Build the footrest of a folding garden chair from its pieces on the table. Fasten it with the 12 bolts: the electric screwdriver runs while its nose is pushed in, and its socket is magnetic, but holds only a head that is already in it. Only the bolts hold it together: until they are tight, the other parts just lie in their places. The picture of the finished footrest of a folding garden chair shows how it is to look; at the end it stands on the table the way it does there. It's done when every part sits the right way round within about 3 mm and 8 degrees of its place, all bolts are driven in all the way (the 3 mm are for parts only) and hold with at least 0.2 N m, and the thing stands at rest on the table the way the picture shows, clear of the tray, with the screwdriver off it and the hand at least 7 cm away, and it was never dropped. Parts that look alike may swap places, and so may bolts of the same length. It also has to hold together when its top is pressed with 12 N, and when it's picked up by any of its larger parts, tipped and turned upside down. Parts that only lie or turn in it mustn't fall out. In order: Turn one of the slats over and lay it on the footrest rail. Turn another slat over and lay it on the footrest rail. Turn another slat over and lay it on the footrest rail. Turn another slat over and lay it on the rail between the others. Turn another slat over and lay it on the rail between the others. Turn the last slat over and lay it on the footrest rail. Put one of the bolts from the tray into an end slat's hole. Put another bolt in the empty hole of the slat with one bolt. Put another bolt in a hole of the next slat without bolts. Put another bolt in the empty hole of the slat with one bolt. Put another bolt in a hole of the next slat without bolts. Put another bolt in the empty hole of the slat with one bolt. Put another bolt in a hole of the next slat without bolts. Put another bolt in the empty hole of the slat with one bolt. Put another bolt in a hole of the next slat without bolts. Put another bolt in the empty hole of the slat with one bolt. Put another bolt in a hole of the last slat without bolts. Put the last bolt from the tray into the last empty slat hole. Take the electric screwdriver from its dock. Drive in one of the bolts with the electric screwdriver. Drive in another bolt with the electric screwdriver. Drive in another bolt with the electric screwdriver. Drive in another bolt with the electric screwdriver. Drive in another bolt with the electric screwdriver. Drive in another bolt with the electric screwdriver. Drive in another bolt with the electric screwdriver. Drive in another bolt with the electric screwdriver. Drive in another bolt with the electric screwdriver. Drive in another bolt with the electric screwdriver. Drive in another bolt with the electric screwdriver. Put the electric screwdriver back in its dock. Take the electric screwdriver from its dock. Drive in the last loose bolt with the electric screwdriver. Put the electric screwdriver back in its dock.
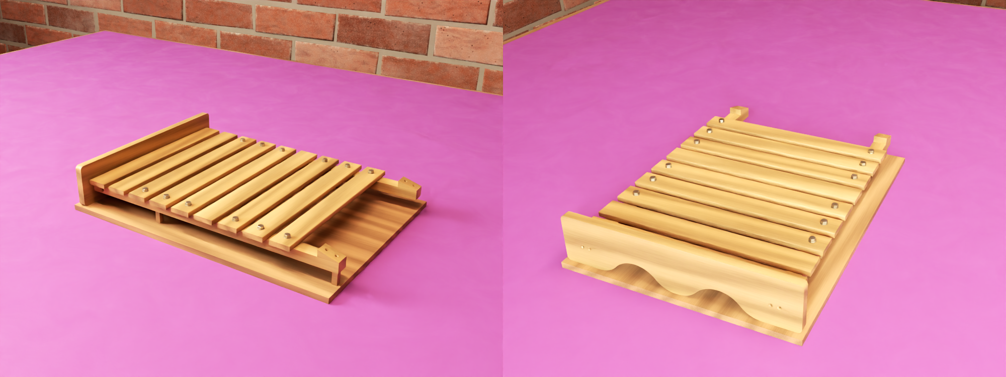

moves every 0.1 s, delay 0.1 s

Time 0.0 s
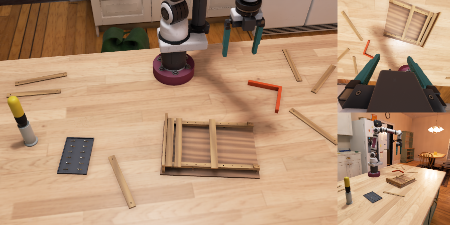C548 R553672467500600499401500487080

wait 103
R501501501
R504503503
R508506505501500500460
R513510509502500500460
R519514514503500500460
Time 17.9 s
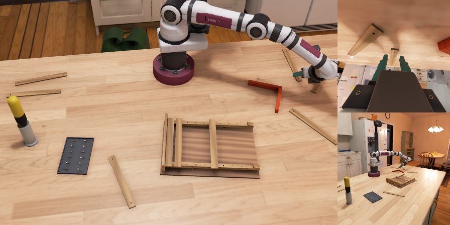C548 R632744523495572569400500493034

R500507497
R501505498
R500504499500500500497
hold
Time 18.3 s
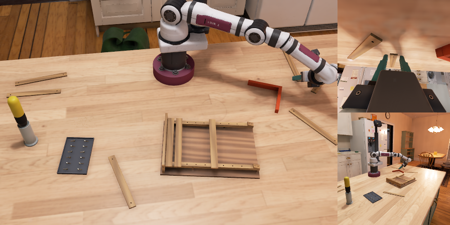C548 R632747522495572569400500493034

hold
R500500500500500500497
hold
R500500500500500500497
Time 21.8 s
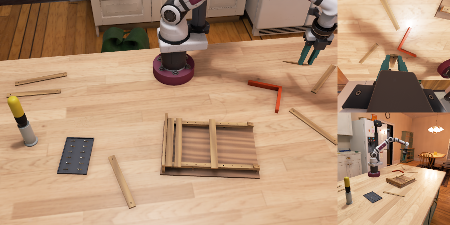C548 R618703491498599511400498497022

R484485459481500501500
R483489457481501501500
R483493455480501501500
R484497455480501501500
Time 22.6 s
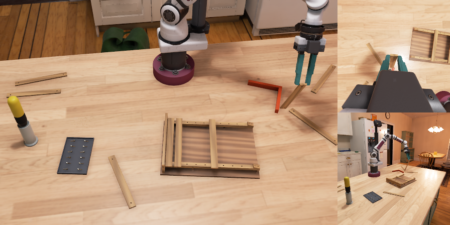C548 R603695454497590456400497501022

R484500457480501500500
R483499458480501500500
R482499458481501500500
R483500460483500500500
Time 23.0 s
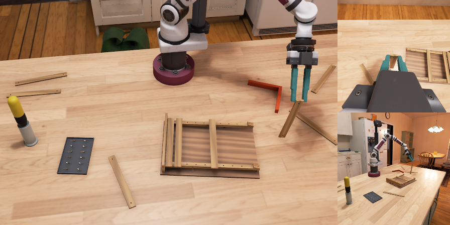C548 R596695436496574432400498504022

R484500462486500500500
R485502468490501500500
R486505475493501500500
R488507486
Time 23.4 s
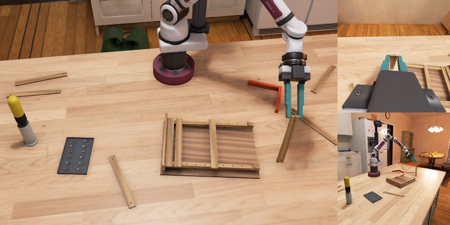C548 R588695420495559419400499505022

R491509498
R495510507
R498509513
R500507517
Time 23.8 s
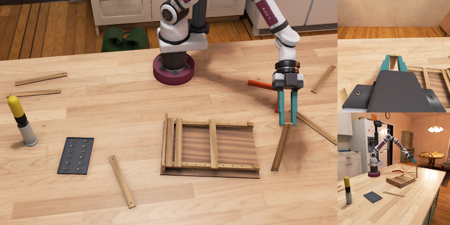C548 R584699418495556418400499505021

R500505520
R501507526
R502511532
R501514534504500500500
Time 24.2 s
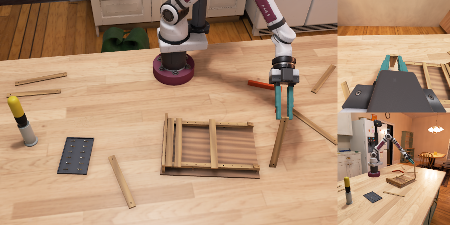C548 R585701427496556417400499505022

R501515533508500500500
R501518534513500500500
R501521536517500500500
R501523536519500499500
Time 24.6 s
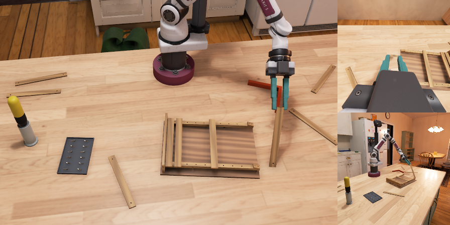C548 R585707442496564423400499504022

R502525534520500499500
R502527530520500499500
R501528526520500499500
R501530521521500499500
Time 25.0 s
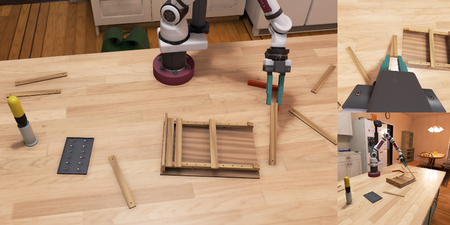C548 R586718457497582443400499504022

R501532518521500499500
R502532516520500499500
R502531513518500499500
R502529510516500499500
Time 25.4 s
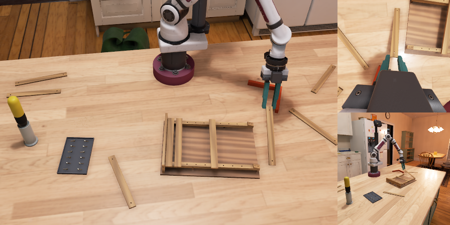C548 R586732465497595468400499504022

R501526507514500498500
R500521504512500499500
R500516502509500499500
R501513501507500499500
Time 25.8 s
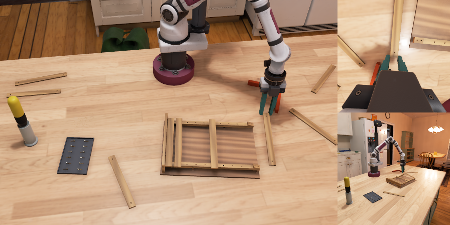C548 R587743469498599489400499504022

R501510500505500499500
R500507500504500499500
R499505500503500500512
R499503500
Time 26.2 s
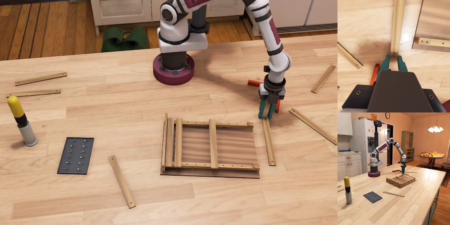C548 R587748469500600498400500504021

R500501500
hold
R500500500
hold
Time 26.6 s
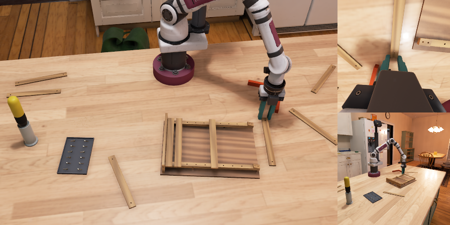C548 R587748469499600499400499504026

hold
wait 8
R500498500
R501493500
R500487497
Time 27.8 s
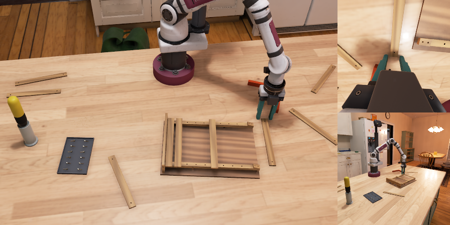C548 R587748469499600499400499504033

R499482494
R499482487
R499487477
R498493469
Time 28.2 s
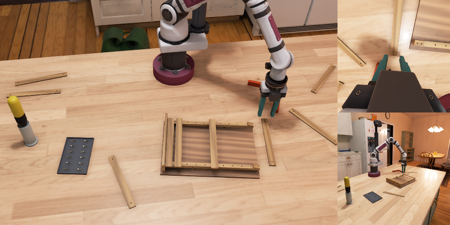C548 R587741466500600499400500504033

R497496463
R498498464
R498500469
R499506478
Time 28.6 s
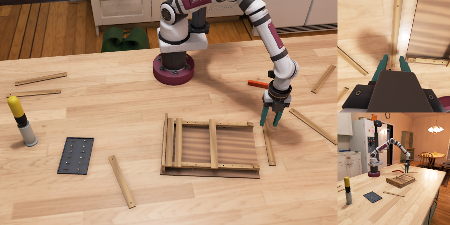C548 R585739451499600499400499504033

R501513487
R501514494
R500511497
R500507499
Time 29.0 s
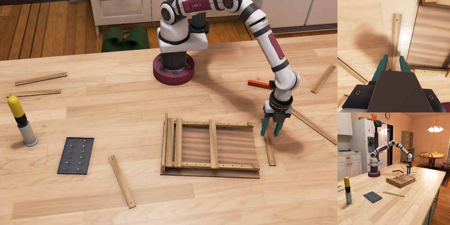C548 R585743445499600499400499504033

hold
hold
R500500500
hold
hold
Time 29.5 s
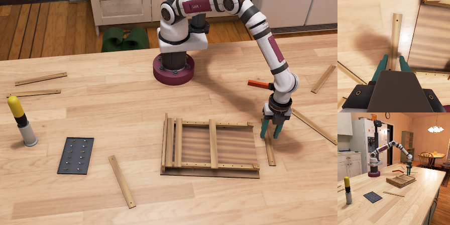C548 R585745444499600499400499504033

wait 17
R500501500
R500503499
R501505499500500499500
R501506499
R500506500
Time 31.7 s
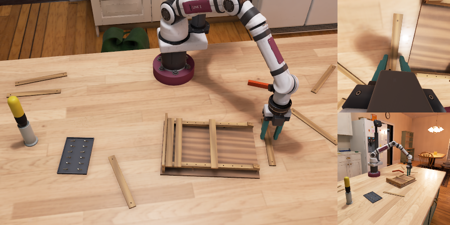C548 R586746444500600499400500504033

R500505500
R500504500500500500497
R500502499500500500496
R500500499500500500497
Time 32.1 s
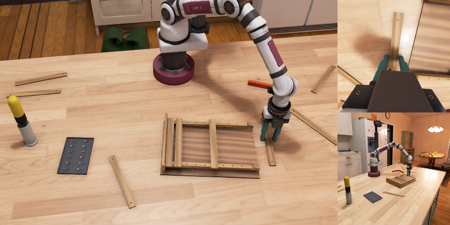C548 R586748444500600499400500504029

hold
R500500500500500500497
hold
R500500500500500500497
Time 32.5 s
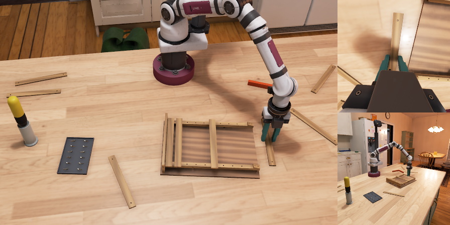C548 R585748444500600499400500504024

hold
R500500500500500500497
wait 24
R500499500
R500495500
R500490500
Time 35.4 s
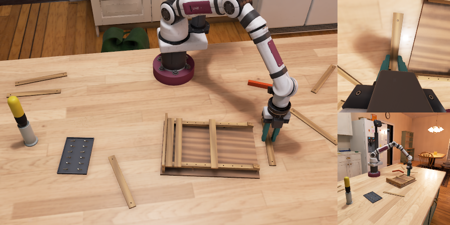C548 R585748444500600499400500504021

R498482500
R494475500
R487470498
R478470497
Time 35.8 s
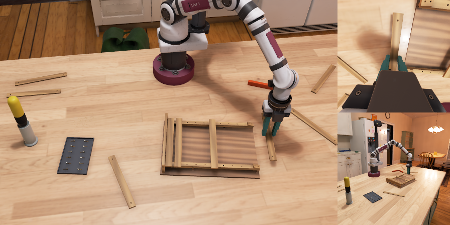C548 R584739444500600498400500504021

R467472496
R459476495
R453481494
R449486494
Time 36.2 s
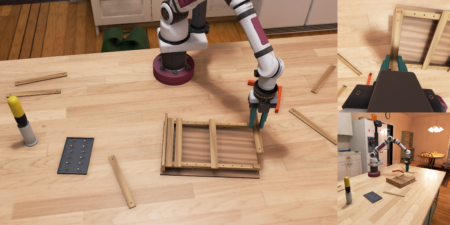C548 R568727442501600498400501504021

R447489494
R446491495
R447495494
R449500494
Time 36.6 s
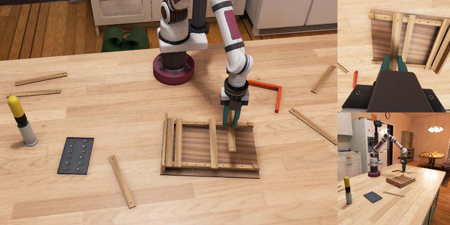C548 R546723440501600499400501504021

R454505495
R461511496
R470518497
R478522498
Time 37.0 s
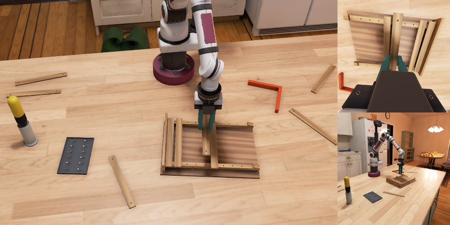C548 R527726438501600499400501504021

R487523498
R494521499
R498515500
R499509500
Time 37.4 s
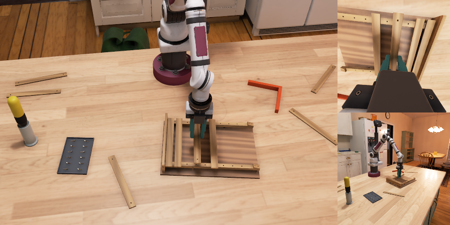C548 R522735437500600499400500504021

hold
hold
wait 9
R500501500
R499504501
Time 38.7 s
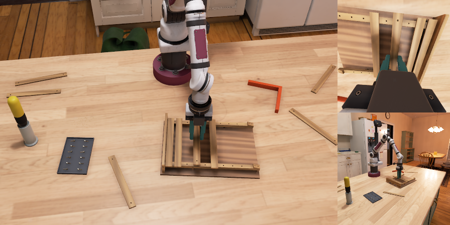C548 R522737437500600499400500504021

R499507501
R500507500
R500506500
R500505500
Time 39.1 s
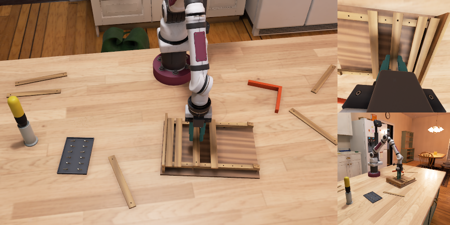C548 R522739438500600499400500504021

R500504500
hold
hold
hold
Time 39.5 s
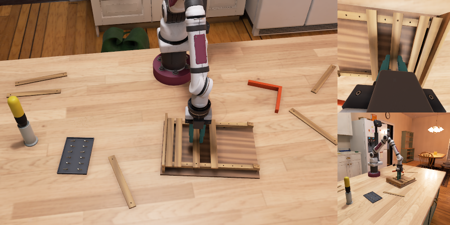C548 R522741438500600499400500504021

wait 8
R500500500500500500505
hold
hold
hold
hold
R499498501
R499495501
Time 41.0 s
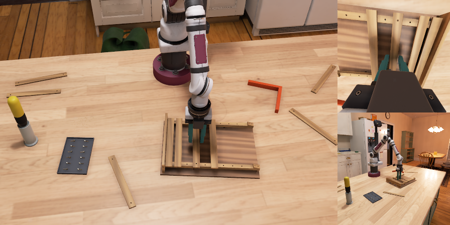C548 R522741438500600499400500504026

R500490500
R500488500
R500489500
R500491500
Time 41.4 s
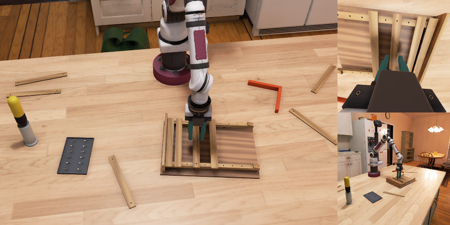C548 R522737438500600499400500504026

R501495500
hold
R500499500
hold
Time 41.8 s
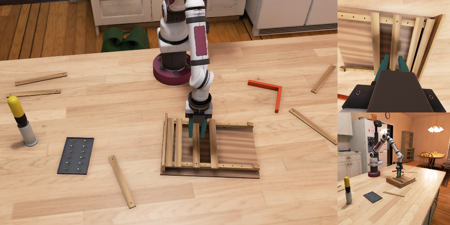C548 R522735438500600499400500504026

hold
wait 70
R499500500
R495498500
R489496499499499500507
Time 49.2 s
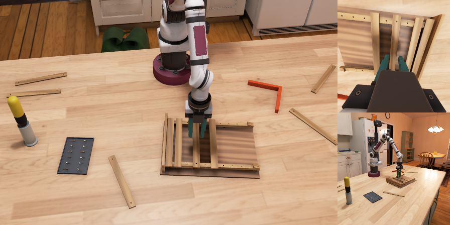C548 R521734438500600499400500504026

R481495498497498499500
R473493497494497499500
R465491496490495499500
R459491495487493498500
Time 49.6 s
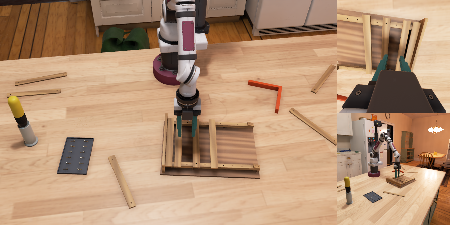C548 R512732437502600492400502500033

R455491495486492497500
R453492495485491498500
R451493495485491498500
R450495495484491498500
